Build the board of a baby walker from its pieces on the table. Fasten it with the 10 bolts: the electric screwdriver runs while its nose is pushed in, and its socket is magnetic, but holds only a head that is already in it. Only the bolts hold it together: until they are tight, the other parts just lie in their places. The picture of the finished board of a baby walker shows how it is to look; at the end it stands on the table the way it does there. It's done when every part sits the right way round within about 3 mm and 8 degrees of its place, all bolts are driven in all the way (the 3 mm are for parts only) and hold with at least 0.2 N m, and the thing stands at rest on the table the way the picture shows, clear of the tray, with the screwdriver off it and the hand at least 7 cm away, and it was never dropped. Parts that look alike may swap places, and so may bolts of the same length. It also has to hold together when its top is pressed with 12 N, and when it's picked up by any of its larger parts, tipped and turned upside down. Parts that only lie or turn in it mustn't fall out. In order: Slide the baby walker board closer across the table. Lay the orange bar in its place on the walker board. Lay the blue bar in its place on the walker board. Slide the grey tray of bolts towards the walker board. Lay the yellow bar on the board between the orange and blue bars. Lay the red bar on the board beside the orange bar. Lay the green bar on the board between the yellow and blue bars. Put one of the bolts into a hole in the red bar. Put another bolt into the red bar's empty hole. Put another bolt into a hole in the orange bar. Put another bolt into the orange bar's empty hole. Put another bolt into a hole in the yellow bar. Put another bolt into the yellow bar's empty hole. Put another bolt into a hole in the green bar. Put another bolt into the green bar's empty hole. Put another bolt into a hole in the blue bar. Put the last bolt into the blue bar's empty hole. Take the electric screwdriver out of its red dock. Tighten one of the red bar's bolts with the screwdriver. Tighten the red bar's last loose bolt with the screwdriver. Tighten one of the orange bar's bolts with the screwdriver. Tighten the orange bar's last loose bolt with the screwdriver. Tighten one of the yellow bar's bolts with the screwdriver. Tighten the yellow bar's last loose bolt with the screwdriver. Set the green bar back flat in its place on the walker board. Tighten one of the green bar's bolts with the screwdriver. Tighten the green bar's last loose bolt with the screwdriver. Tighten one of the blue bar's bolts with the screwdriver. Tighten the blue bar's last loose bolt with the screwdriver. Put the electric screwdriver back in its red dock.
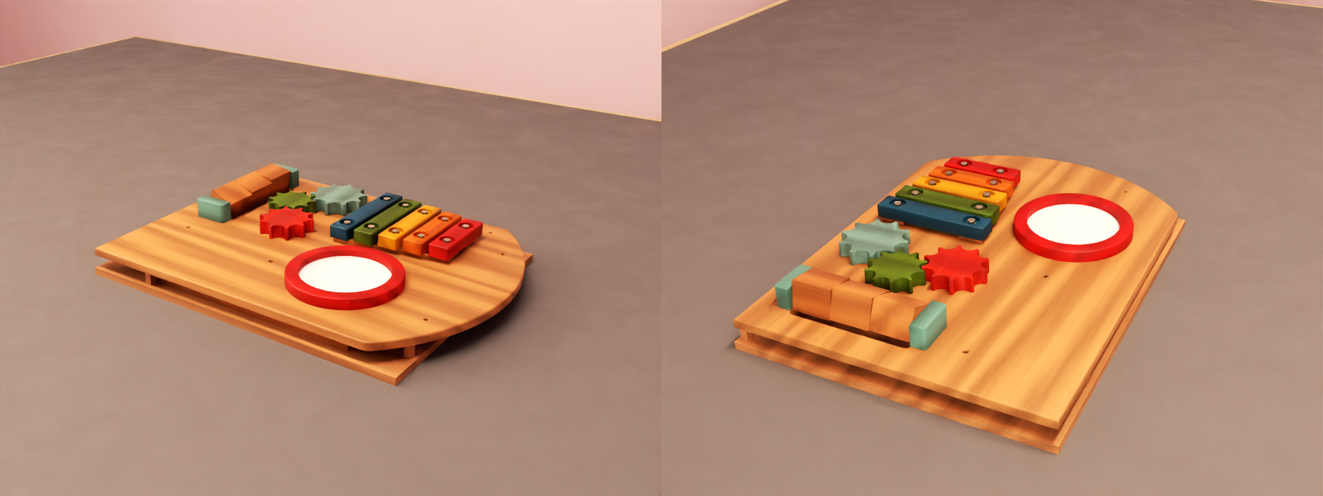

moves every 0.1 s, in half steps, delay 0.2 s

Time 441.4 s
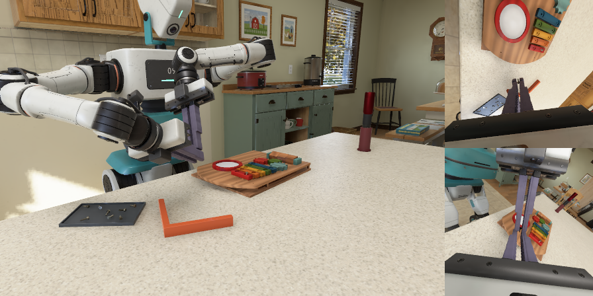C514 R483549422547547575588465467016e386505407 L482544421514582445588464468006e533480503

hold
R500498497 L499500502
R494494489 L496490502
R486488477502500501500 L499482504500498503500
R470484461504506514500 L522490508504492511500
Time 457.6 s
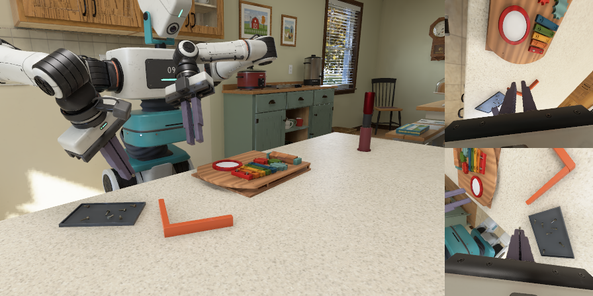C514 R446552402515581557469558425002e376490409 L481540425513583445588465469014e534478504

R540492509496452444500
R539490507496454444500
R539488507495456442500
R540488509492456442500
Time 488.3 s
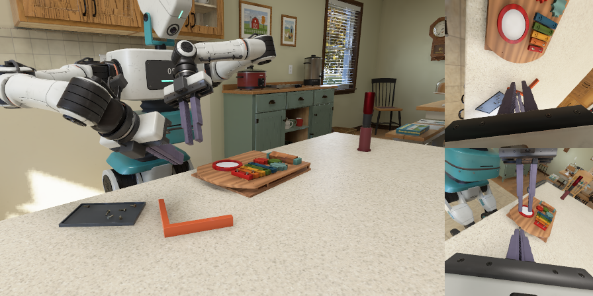C514 R478546414545550574589469467002e386504406 L481540424513583445588465468017e533478504

R522512538
R516510524
R508506512 L500500500500500500494
hold
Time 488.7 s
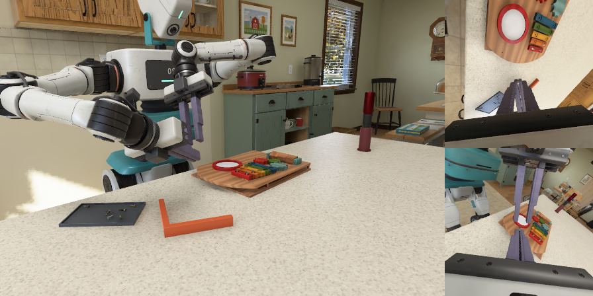C514 R483548421547547575588465467002e386508407 L481540424513583445588465468020e533478504

hold
L500500500500500500504
hold
hold
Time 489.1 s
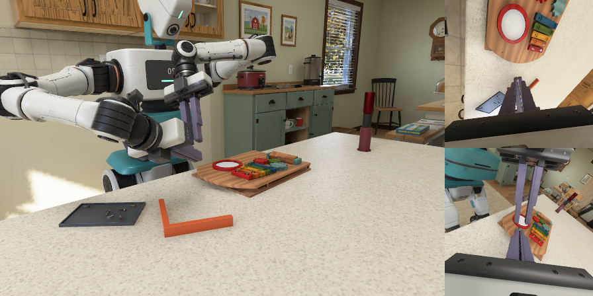C514 R483548421546547575588466467002e386508407 L481540424513583445588465468014e533478504

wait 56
L500500500500500500503
L500504497
L500510494500500500497
L499514492
L501514490
L501512490
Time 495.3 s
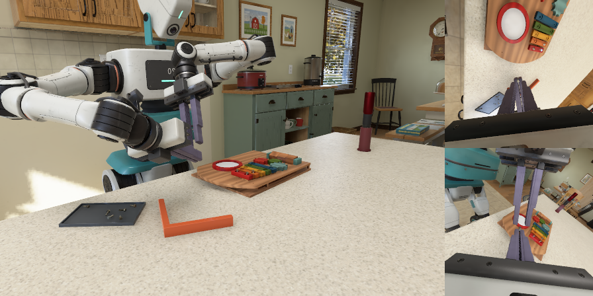C514 R483548421546547575588466467002e386508407 L481541423514583445588465468017e533479503

L501510493
L501506496
hold
hold
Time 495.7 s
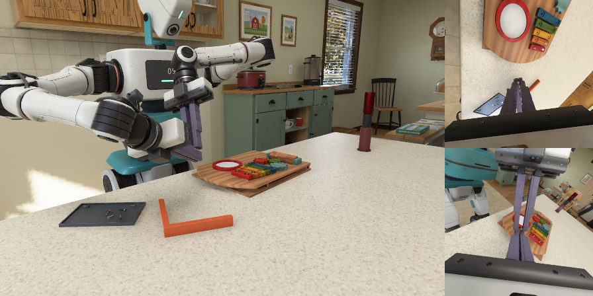C514 R483548421546547575588466467002e386508407 L481544421513583445588465468011e532480502

L500500500500500500497
L500500500500500500497
L500500500500500500504
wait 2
L500500500500500500504
hold
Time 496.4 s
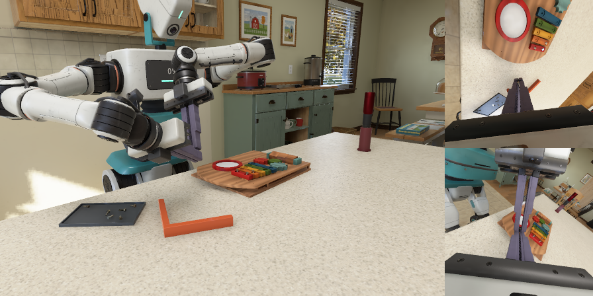C514 R483548421547547575588466467002e386508407 L481544421513583445588465468006e532480502

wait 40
R500500500498500499514
R500500500498500499508
hold
hold
hold
hold
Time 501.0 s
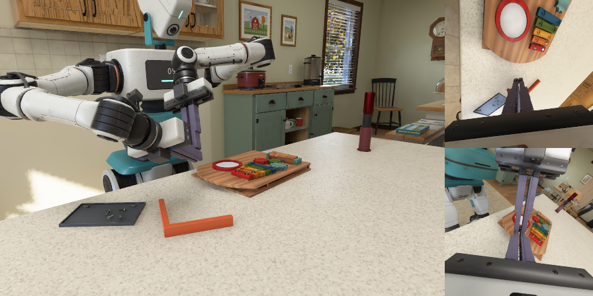C514 R483548421547547575588465467016e386508407 L481544421513583445588465468006e532480502

L500498500
R496496489 L499488502
R489490477502500501500 L502480507500498503500
R473486461501504511500 L528490517504492511500
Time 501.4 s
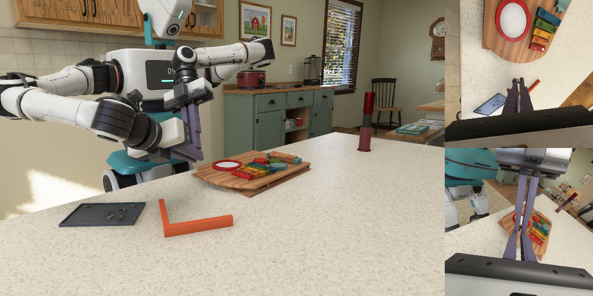C514 R482547420547547575588465467010e386508407 L481542422513583445588465468006e532480503

R458488448496508526500 L558506522506486521500
R454500452493516544500 L581520523506482527500
R455512466491522559500e497452497 L592530522508478528500
R456518475487528566500 L590528518509478526500
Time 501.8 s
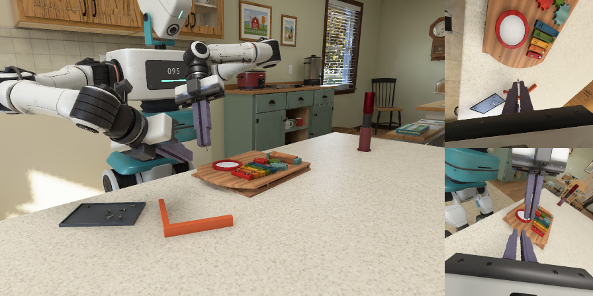C514 R475546411542557570590481461010e385503406 L492543426507586449595478476006e543483511

R457516476485532566500 L582524516509480524500
R456518475483534562500 L559530512507484517500
R456518475480536559500 L535538509504490511500
R456514475478538558500 L514534505
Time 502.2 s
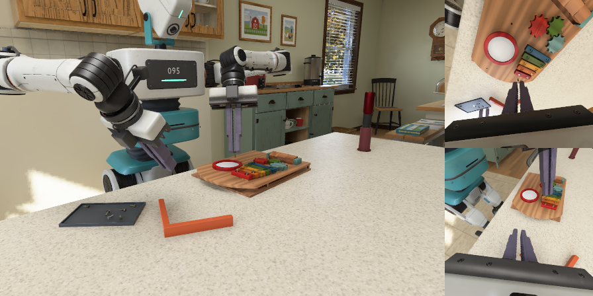C514 R465550405523580555578519441010e385493406 L509550429498589454599497490006e552490522

R457510473475542556500 L504524501
R457510470472544553500 L500512500
R454512470469544550500e514466505 L500504500
R454510470465544546500
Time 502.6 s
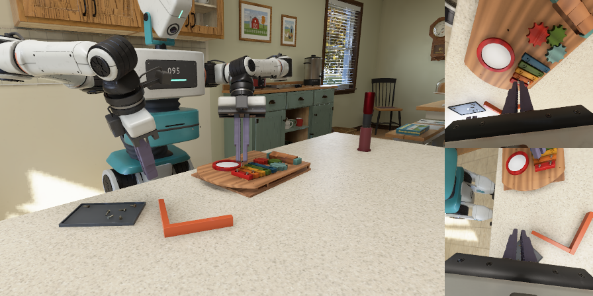C514 R455553399500593536544532416010e387487407 L511555430497589455600499491006e553493524

R454508470462544544500
R457510473462544541500
R462518477464540535500 L500500500502500501500
R473530485472528523500
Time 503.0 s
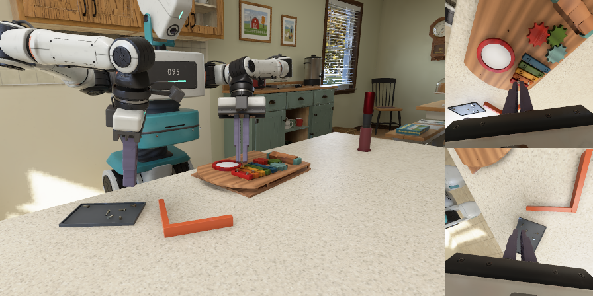C514 R444555392473596511500511401010e390481408 L511555430497589455600499491006e553493524

R484542491483516514500
R490538496492508506500
R497524497
R500510500
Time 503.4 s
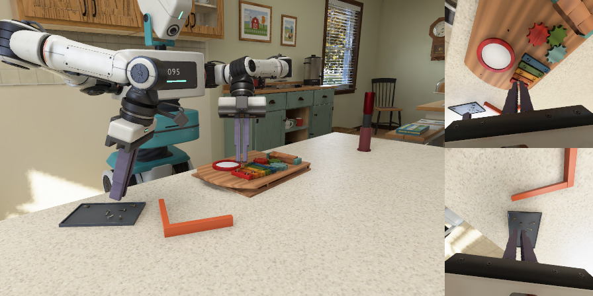C514 R440563390465594503488499401010e393482407 L511555430497589455600499491006e553493523

hold
hold
R500500500
hold
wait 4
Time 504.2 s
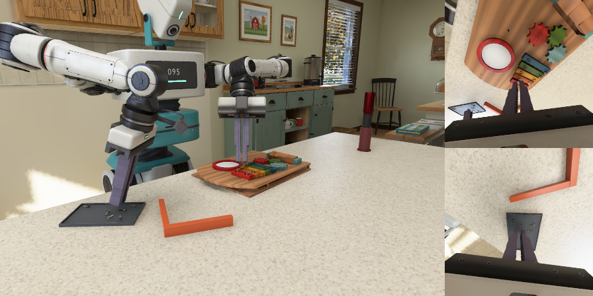C514 R441564390465594503488499401010e393482407 L511555430497589455600499491006e553493523

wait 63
R500504500 L500504500
R500510500 L503508500
R498514499 L503510500
R498516499 L500508500
R498514499 L500504500
R498510499
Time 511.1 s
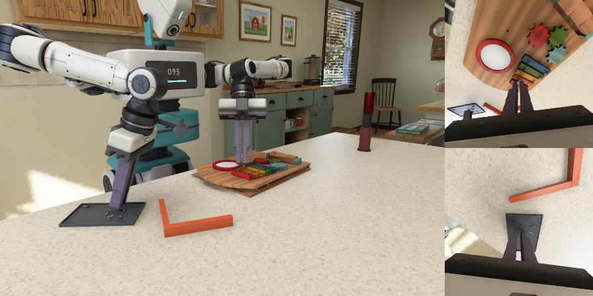C514 R440566390465594503488499401010e393484407 L511557430497590456600499491006e553494524

R500506500500498500500 L503502500
hold
hold
L499500502
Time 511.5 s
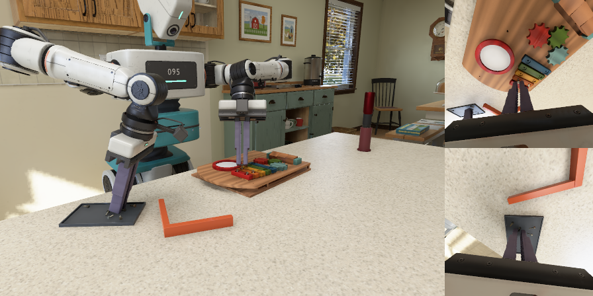C514 R440568390465594503489499401010e393484407 L511557430497590456600499491006e553495524

hold
L500502500
hold
L500502497
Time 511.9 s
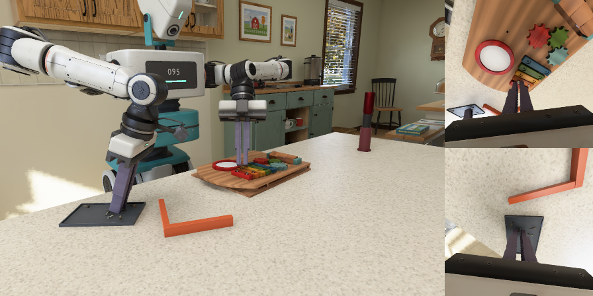C514 R440568390465594503489499401010e393484407 L511557430497589455600499491006e553495524

hold
L500502500
hold
hold
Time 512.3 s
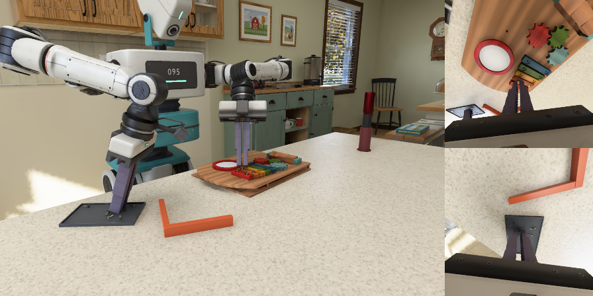C514 R440568390465594503489499401010e393484407 L511558430497589455600499491006e553495524

hold
hold
hold
hold
hold
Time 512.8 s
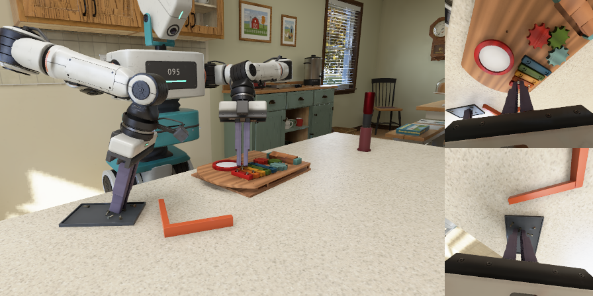C514 R440568390465594503489499401010e393484407 L511558430497589455600499491006e553495524

hold
hold
hold
hold
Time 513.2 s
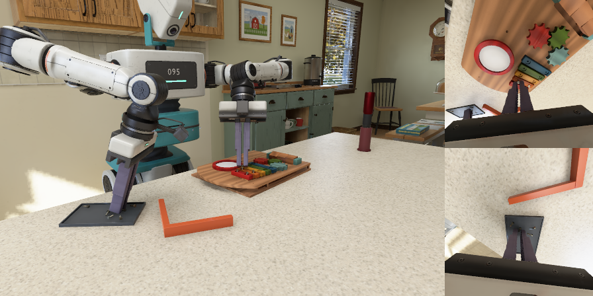C514 R440568390465594503489499401010e393484407 L511558430497589455600499491006e553495524

hold
L498502499
L496504499
R500500500500500500497 L496506499500500500515
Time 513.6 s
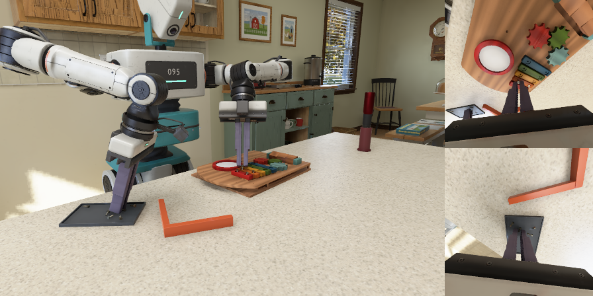C514 R440568390465594503489499401010e393484407 L511558430497589455600499491006e553495524

L497504500500500500504
hold
R500500500500500500504
R500500500500500500497 L500500500500500500495
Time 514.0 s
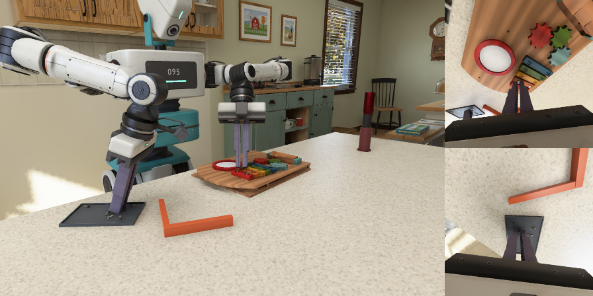C514 R440568390465594503489499401003e393484407 L511559430497589455600499491021e553495523

hold
L500498500
R500490500500500500504 L500490500
R501476498500500500504 L500476500498500499494
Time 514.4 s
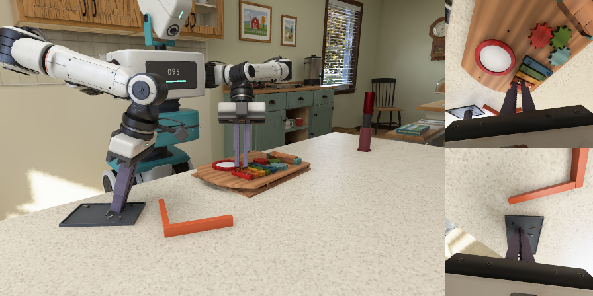C514 R440567390465594503489499401002e393484407 L511558430497590456600499492016e553495523

R506454502507494495500e492478503 L491460498498504496500
R513436509515486489500 L477448496497508492496
R528448517528474477500 L448452492495514482506
R541472523539460465500 L423462488493520475504
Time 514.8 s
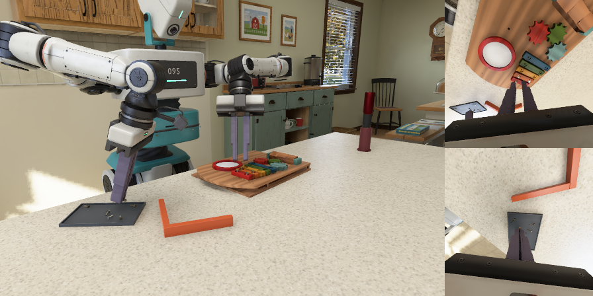C514 R442558391469595506494505400002e391480408 L508551429498589454599496488010e552490522

R546488524541454459500 L411470486491522474500
R547490525540452455500 L414474486491520474500
R547488528535452451500 L428478488494516476500
R544486528532454448500 L444480488496512480500
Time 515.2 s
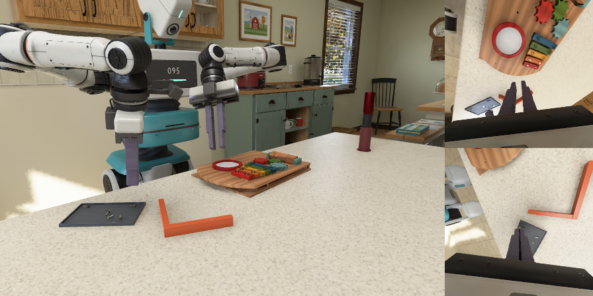C514 R453553397495595531538531413002e388485407 L488543426509585448593473473014e542482511

R546486527529456446500 L463484491496510489500
R548484524527458441500 L476490495498506493500
R547482522524460439500e496530499 L489494498
R544480523520462438500 L496498499
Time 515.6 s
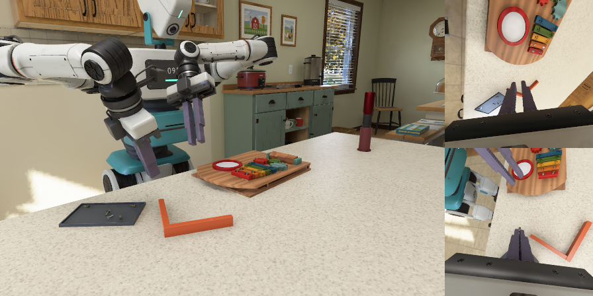C514 R463550403519583553575523438002e386492406 L481539424514583445588465469014e534478504

R544480523515466434500
R543482524514468432500
R545486534511474435500
R550492549509478441500
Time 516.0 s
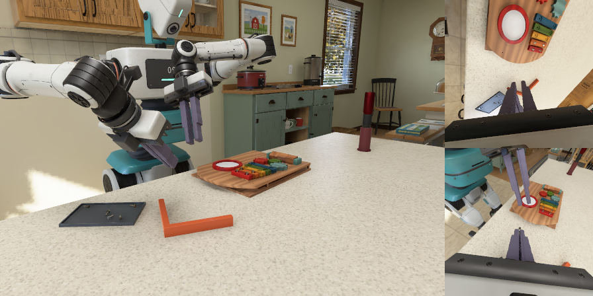C514 R472546407537563568590491458002e386500406 L481539424514583445588465469014e533477504

R545502555506486460500
R535512554503494481500
R523514541
R513510525e497498500
